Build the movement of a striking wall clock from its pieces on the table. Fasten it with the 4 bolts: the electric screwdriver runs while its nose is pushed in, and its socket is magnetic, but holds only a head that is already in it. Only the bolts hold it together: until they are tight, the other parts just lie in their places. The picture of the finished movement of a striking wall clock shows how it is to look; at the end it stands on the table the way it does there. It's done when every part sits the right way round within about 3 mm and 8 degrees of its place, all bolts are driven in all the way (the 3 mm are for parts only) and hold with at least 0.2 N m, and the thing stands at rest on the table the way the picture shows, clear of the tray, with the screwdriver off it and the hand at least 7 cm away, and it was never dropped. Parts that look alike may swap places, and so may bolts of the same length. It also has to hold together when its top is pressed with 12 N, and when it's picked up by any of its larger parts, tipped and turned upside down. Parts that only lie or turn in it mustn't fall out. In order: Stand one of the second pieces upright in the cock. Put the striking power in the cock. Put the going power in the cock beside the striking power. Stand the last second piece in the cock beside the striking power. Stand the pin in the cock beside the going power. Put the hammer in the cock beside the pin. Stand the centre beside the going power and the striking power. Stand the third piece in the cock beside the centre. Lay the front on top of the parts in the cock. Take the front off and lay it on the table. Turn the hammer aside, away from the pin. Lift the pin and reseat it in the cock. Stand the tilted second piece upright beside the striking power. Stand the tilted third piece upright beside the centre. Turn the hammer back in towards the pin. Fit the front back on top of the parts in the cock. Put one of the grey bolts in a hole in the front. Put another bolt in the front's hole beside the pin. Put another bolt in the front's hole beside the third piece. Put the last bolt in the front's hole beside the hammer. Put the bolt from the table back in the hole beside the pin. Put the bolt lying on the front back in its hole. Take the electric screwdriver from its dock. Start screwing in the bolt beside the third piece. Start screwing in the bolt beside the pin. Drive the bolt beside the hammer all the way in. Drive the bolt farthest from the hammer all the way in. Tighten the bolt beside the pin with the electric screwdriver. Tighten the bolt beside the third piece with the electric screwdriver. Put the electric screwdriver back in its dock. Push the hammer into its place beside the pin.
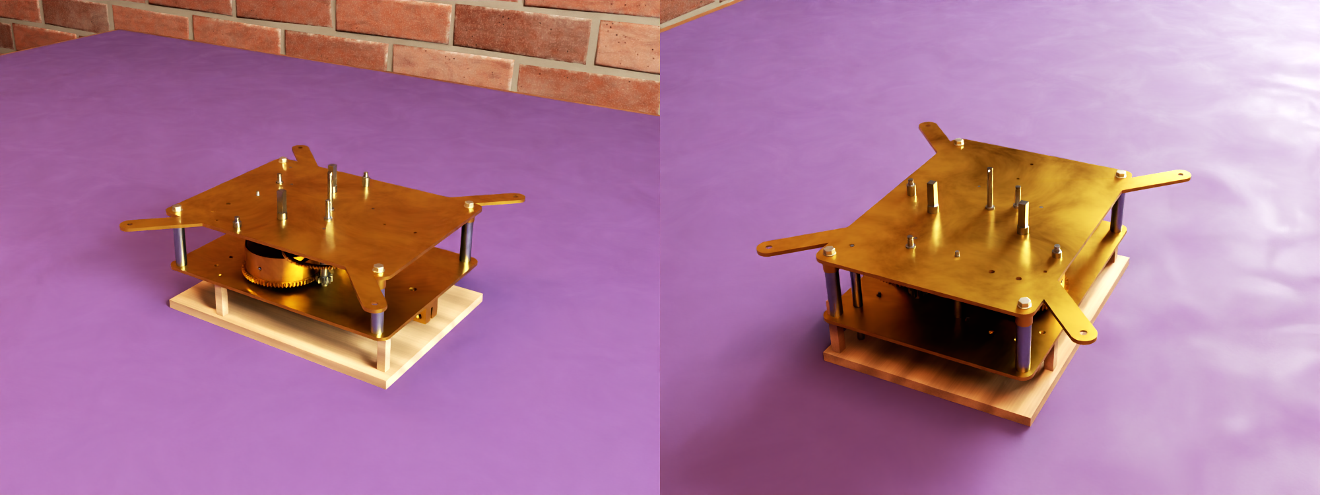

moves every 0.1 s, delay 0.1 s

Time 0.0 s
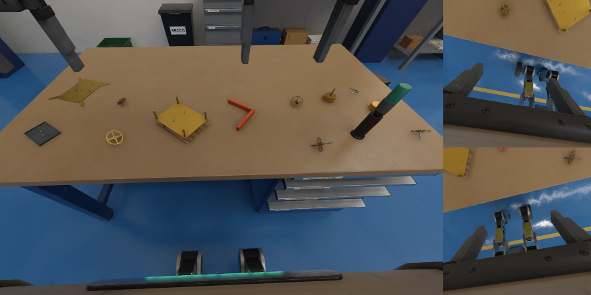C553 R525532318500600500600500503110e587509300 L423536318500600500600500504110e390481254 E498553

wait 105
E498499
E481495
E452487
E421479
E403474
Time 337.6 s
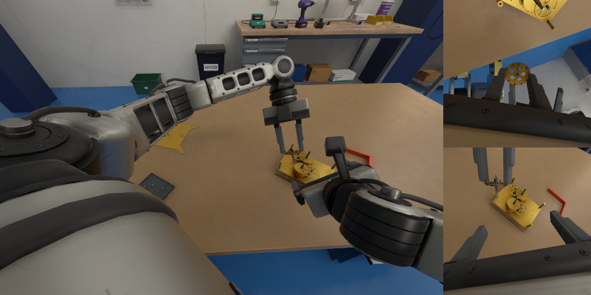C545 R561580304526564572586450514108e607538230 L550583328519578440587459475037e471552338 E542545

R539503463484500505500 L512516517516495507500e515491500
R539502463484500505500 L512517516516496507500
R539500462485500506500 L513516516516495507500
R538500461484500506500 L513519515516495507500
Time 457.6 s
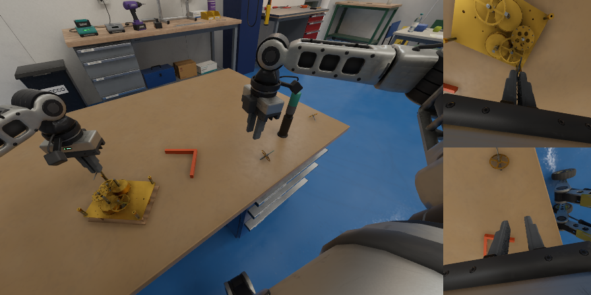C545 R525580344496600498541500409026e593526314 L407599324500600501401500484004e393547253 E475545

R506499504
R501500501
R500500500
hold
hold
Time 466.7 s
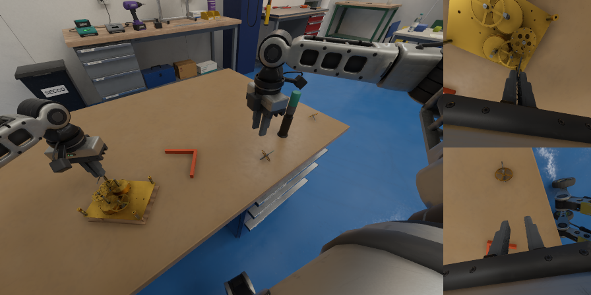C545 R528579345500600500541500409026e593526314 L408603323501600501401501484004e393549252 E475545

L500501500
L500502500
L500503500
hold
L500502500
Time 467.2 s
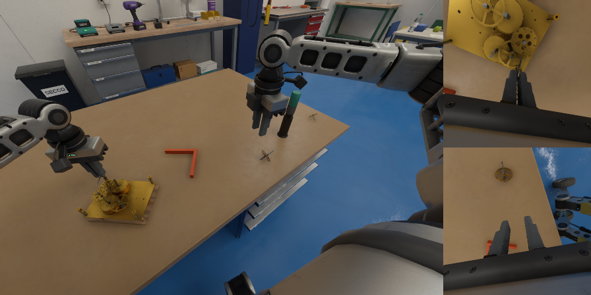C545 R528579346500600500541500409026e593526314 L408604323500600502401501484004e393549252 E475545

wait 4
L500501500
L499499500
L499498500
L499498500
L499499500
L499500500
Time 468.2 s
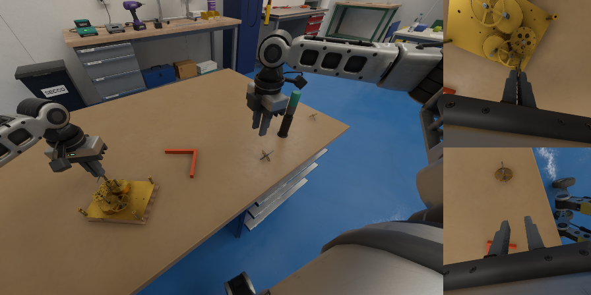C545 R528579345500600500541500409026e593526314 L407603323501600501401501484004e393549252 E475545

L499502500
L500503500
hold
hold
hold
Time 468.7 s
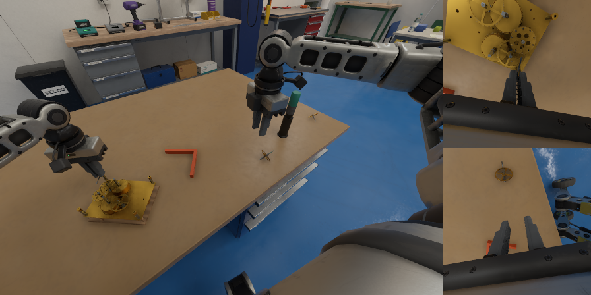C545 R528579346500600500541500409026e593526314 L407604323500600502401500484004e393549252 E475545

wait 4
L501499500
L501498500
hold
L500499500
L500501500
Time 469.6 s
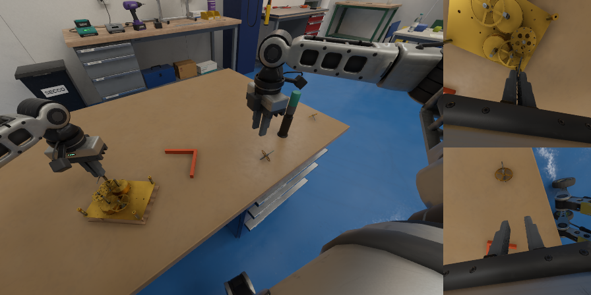C545 R528579345500600500541500409026e593526314 L407603323501600501401501484004e393549252 E475545

L500502500
L500503500
hold
L500501500
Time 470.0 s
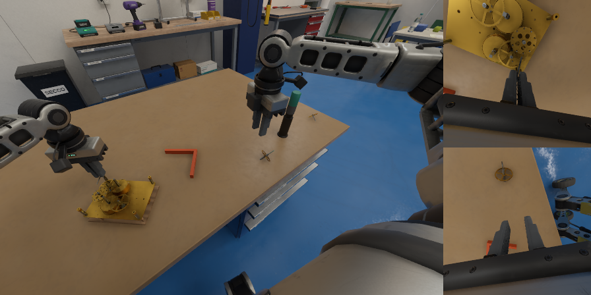C545 R528579345500600500541500409026e593526314 L407604323500600502401501484004e393549252 E475545

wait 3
L500500500
L500501500
L500502500
L500503500
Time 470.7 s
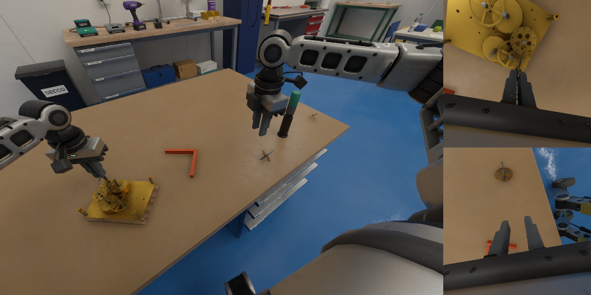C545 R528579345500600500541500409026e593526314 L407605323501600502401501484004e393549252 E475545

L500503500
L501503500500501500500
L501504500500502501500
L500505499
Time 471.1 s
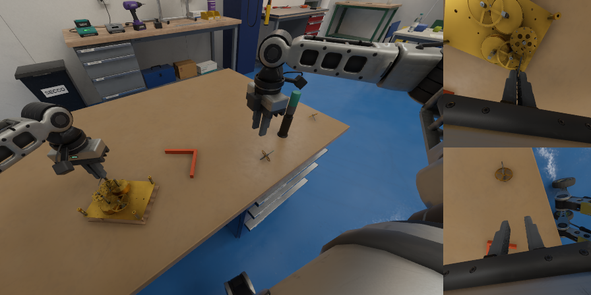C545 R528579345500600500541500409026e593526314 L407606323500600501401500485004e393550252 E475545

L500504500500501501500
L500504500
L500504500
L500504499500499500500
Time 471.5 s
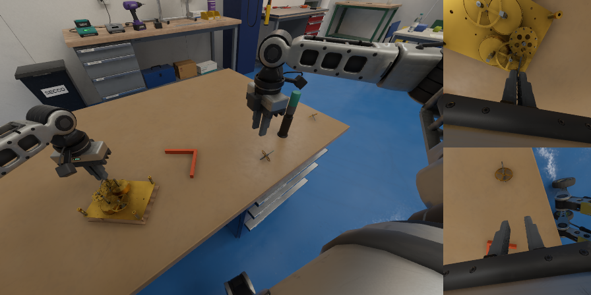C545 R528579345500600500541500409026e593526314 L408608323499600501401499487004e394551252 E475545

L500502499500497499500
L500501500500496499500
L500502501500496499500
L500502501500497499500
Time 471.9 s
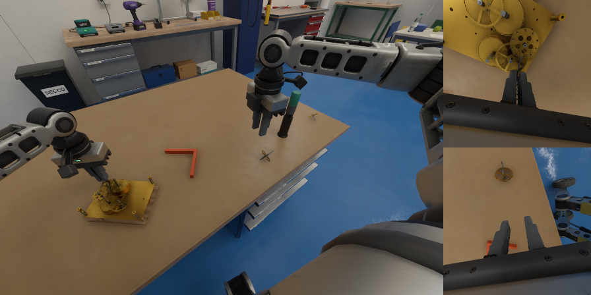C545 R528579345500600500541500409026e593526314 L408609323500600501402500482004e394551251 E475545

L500502500
L500503500
L500502500
hold
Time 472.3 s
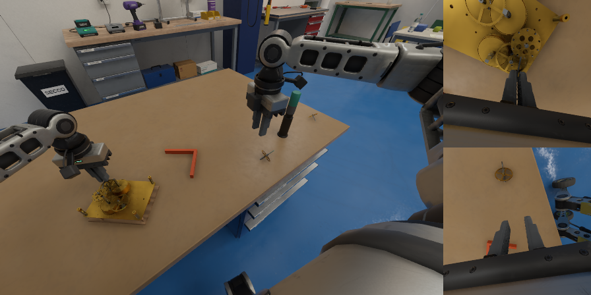C545 R528579345500600500541500409026e593526314 L407610323501600502402501480004e394552251 E475545

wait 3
L500501500500500500514
L500501500500500500508
L500500500
hold
hold
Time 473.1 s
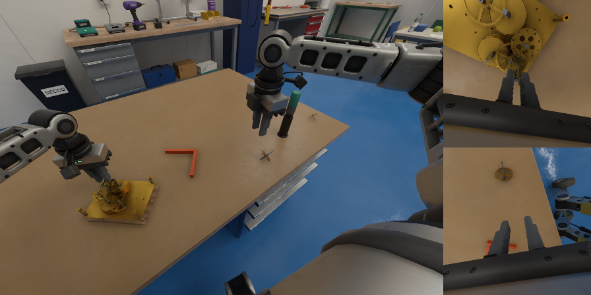C545 R528579345500600500541500409026e593526314 L408610323501600501402501480012e394552251 E475545

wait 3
L500499500
L500493500
L500485500
L500479500
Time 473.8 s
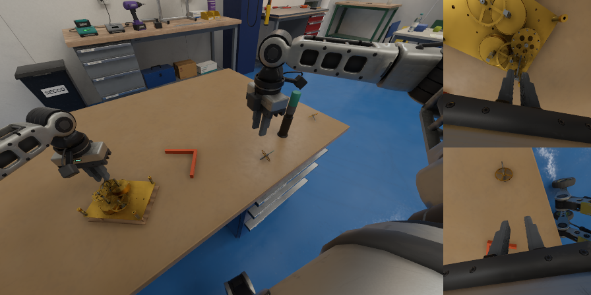C545 R528579345500600500541500409026e593526314 L407608323500600502402501480012e394551251 E475545

L500477500
L499474500
L499473500
L499483500
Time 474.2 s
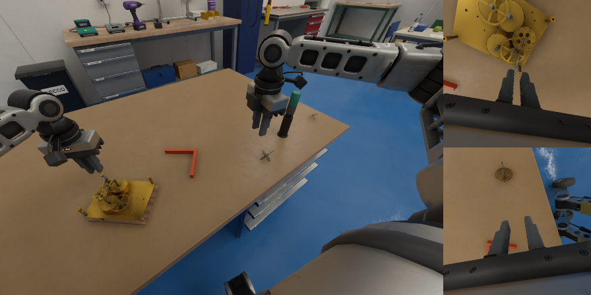C545 R528579345500600500541500409026e593526314 L407597323500600502402501480012e392547252 E475545

hold
hold
hold
hold
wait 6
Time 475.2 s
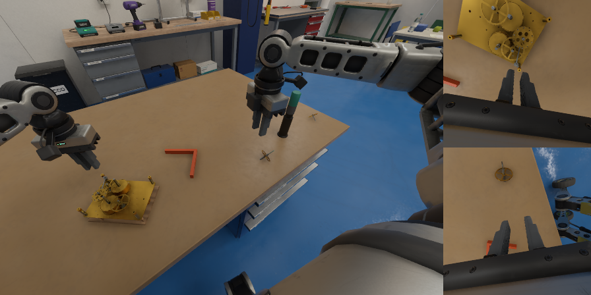C545 R528579345500600500541500409026e593526314 L407594323501600502402501480012e392546252 E475545

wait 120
R501501501500501501503
R507507504499504505500
R513513507498508510494
R516517509496511513500
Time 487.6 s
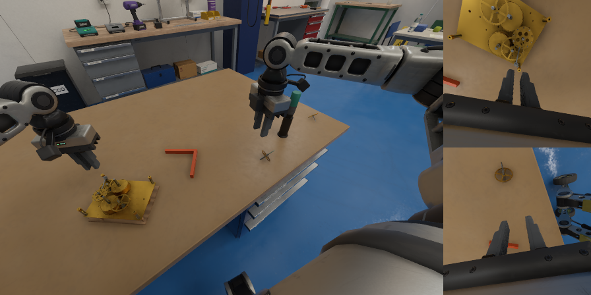C545 R530581347495600499537501407028e595527313 L407594323501600502402501480012e392546252 E475545

R517518509495511514500
R516518509495511514500
R516518509495511514500
R517518509494510514500
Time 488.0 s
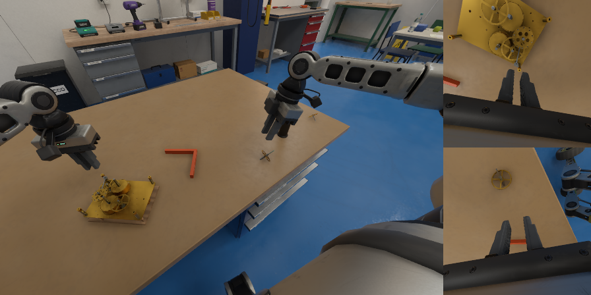C545 R537589351473596494521500402023e603530305 L407594323501600502402501480012e392546252 E475545

R517518510494510513496
R517519509493510513500
R517519508492510513500
R517518509492510513500
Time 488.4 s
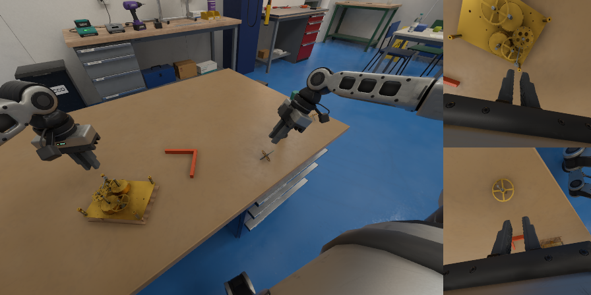C545 R545597355453588490506492401019e607533301 L407594323501600502402501480012e392546252 E475545

R517517509491509513497
R517517510491509513507
R518517510491509512500
R518515509490507511500
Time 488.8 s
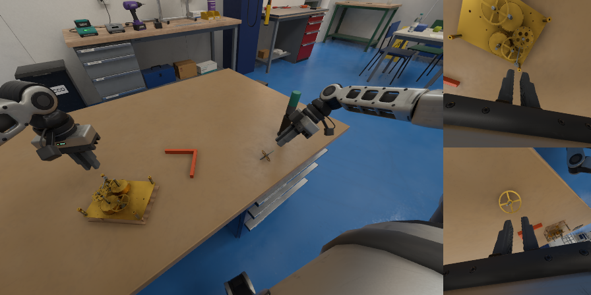C545 R553604359435575487495479402016e607536301 L407594323501600502402501480012e392546252 E475545

R516513507491506510500
R509508504495504506500 L500500500
R503502501499501502503
R500499500500500500500
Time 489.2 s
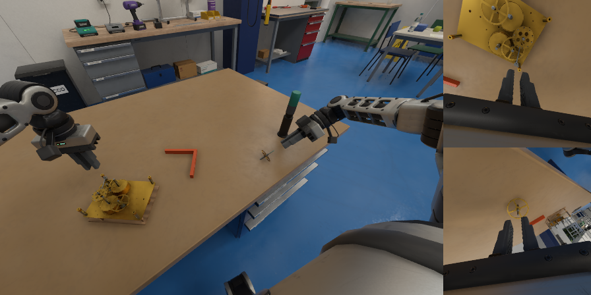C545 R558609361426565485491468406019e602541305 L407594323501600502402501480012e392546252 E475545

R499500500500500500496
hold
R500500500
hold
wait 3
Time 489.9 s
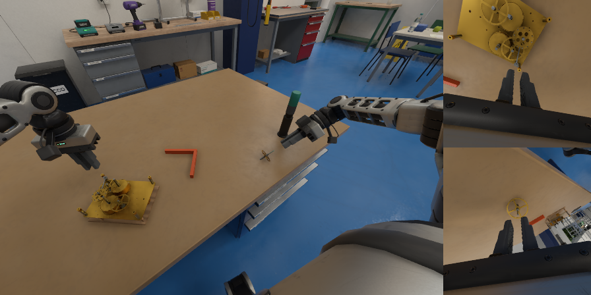C545 R558609361426565485491468406015e602542305 L407594323501600502402501480012e392546252 E475545

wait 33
R499501500
R491507498
R483514496
R479517495
R480518496500501499500
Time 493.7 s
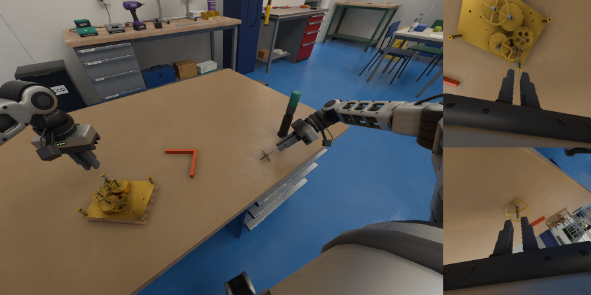C545 R553613360426565485491468406015e602543305 L407594323501600502402501480012e392546252 E475545

R484515497
R489511498
R491509499
R491508498
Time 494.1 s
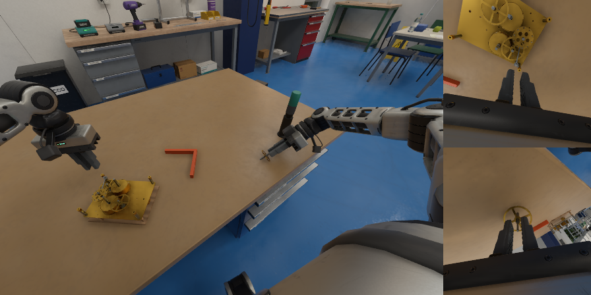C545 R547619359426566485490468406015e600545307 L407594323501600502402501480012e392546252 E475545

R494505498
hold
hold
R500500500500500500485
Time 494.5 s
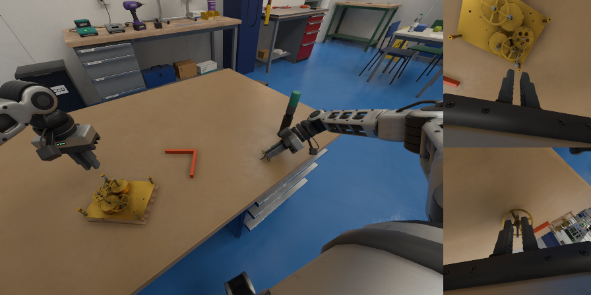C545 R545621359426566485490468406015e599546307 L407594323501600502402501480012e392546252 E475545

hold
hold
hold
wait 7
R500495500
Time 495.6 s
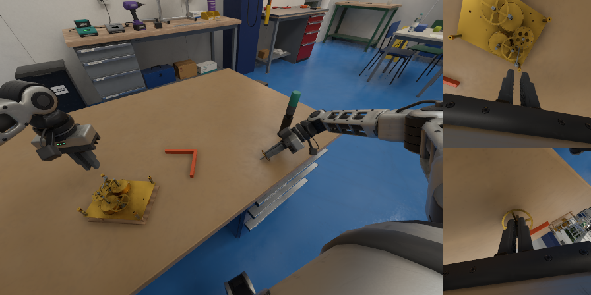C545 R545621359426566485490468406005e599546307 L407594323501600502402501480012e392546252 E475545

R499489501
R499479501
R500470500
R501467500
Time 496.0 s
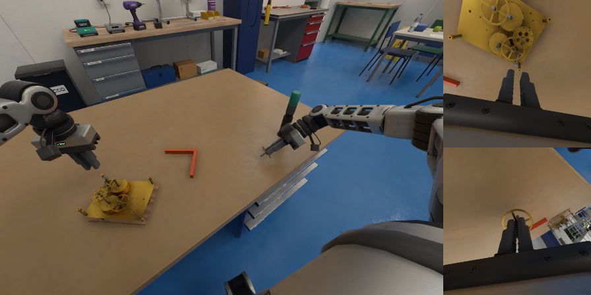C545 R544614359426566486490469406005e601544306 L407594323501600502402501480012e392545252 E475545

R500470500
R499480500
R500492500
hold
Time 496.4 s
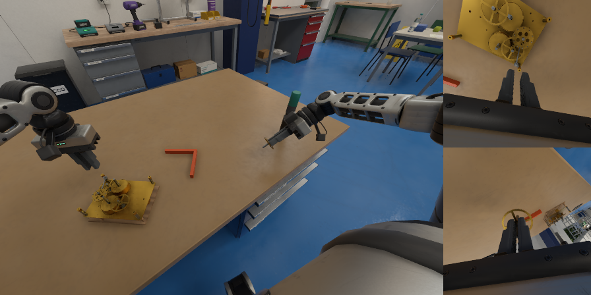C545 R544603359426566485490468406005e604539303 L407594323501600502402501480012e392546252 E475545

hold
hold
hold
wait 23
R499497499504497499500
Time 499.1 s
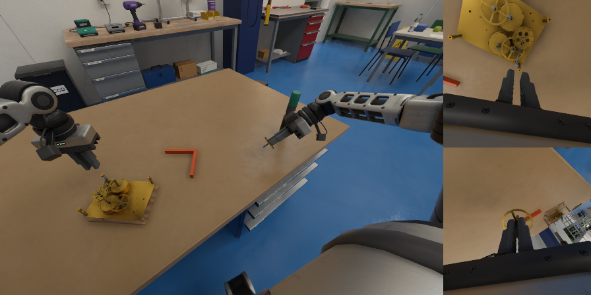C545 R544603359426566485490468406005e604539303 L407594323501600502402501480012e392546252 E475545

R498493498508493498500
R497491497511491497500
R496492498512489497500
R496492498512488496500
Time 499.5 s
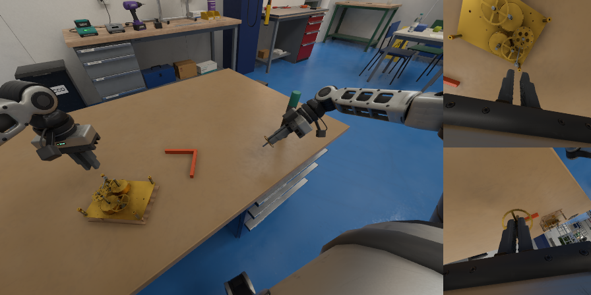C545 R543601358430570486500481402005e606538302 L407594323501600502402501480012e392546252 E475545

R496491497512488496500
R496491496512488496500
R496492496512487496500
R496492496511487496500
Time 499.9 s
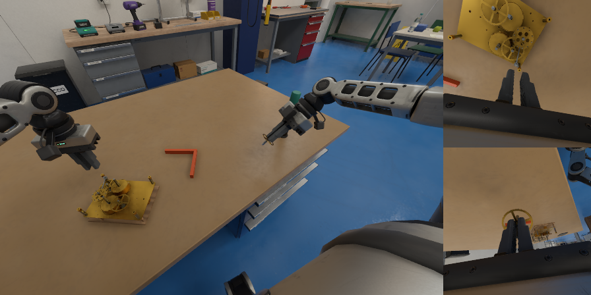C545 R542597357437577488518499402005e607536301 L407594323501600502402501480012e392546252 E475545

R496491495511487496500
R495491496511486496500
R495491497511486496500
R495491497510486496500
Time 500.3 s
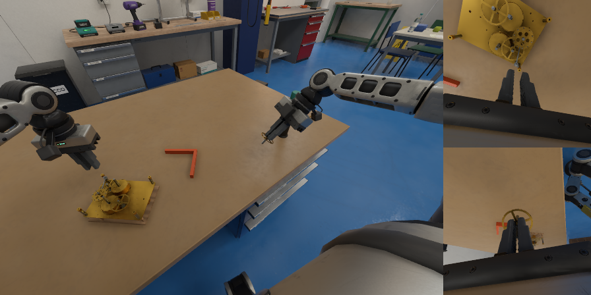C545 R540593355444582489538514408005e607534301 L407594323501600502402501480012e392546252 E475545

R497492497509486495500
R496492497509486495500
R495492496509486495500
R495491496509485495500
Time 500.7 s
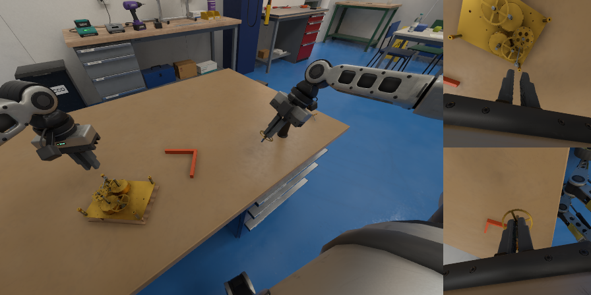C545 R538589353453588491558523421005e607534301 L407594323501600502402501480012e392546252 E475545

R496491497509485496500
R496491497508485496500
R496492496507485495500
R495491496507484495500
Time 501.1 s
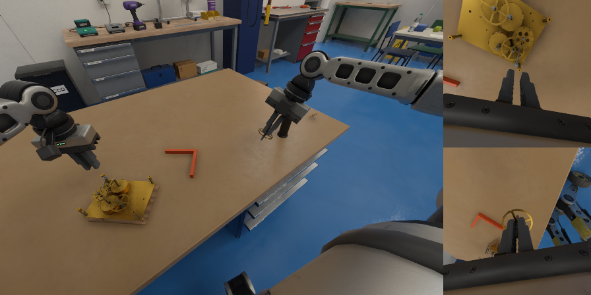C545 R536585352461592492575527440005e606533302 L407594323501600502402501480012e392546252 E475545

R496490497507484495500
R496491497507485495500
R496492497506485495500
R496492496506484494500
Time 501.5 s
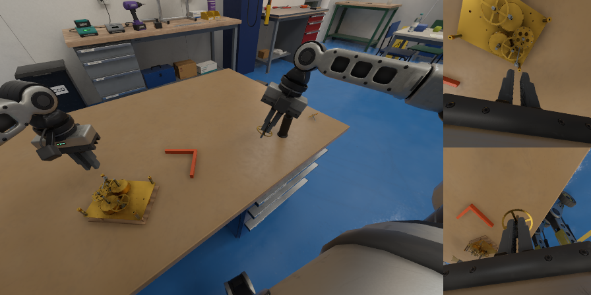C545 R534582350470595494589526463005e604532304 L407594323501600502402501480012e392546252 E475545

R496492496506484494500
R496491496505484495500e494494507
R496490497504484495500
R496490497504484494500
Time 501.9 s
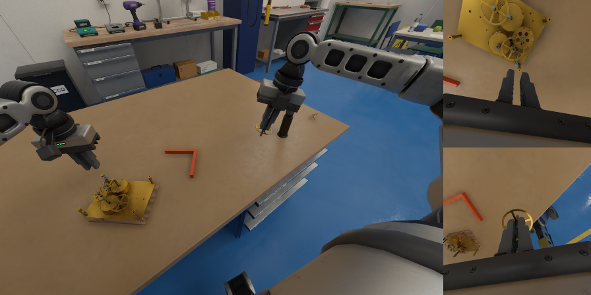C545 R533578349479598496597520488005e602531307 L407594323501600502402501480012e392546252 E475545

R495491496504483494500
R495491496503483494500
R495492496503484494500
R496492496503484494500
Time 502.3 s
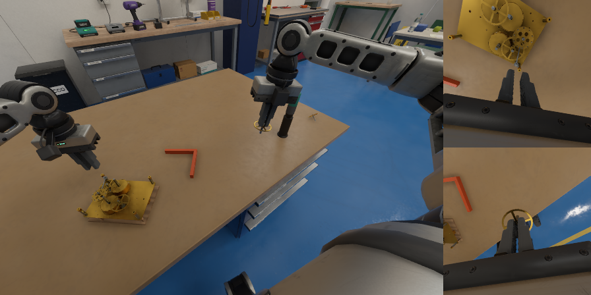C545 R530574347489599497598511514005e598529311 L407594323501600502402501480012e392546252 E475545

R496491496502483494500
R497491497502485495500
R497493498501487496500
R498496499501492497500
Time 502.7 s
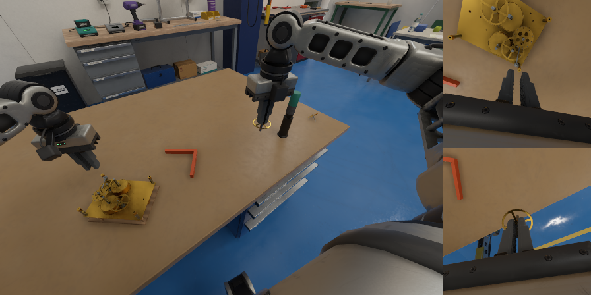C545 R529571346497600499594503535005e594528313 L407594323501600502402501480012e392546252 E475545

hold
R500500500500499500500
hold
hold
